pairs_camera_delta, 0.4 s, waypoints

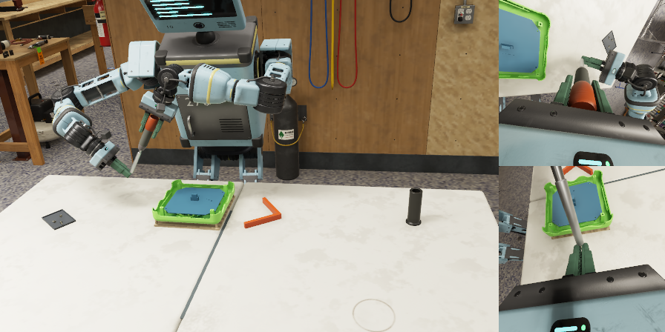R -420 25 1701, 76 62 16, -15 42 -89, 3. L -331 -114 1621, -44 78 44, -89 -45 -7, 34. Base. Camera 868, -7 -90 -42

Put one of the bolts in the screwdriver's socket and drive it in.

R: position x=+5 y=-7 z=-4 rotation rx=-0.2 ry=-0.1 rz=-0.1 grip=-3 | L: position x=+0 y=+0 z=+0 rotation rx=-0.1 ry=+0.0 rz=+0.0 grip=-34 | base forward=+0 left=+0 turn_left=+0.0
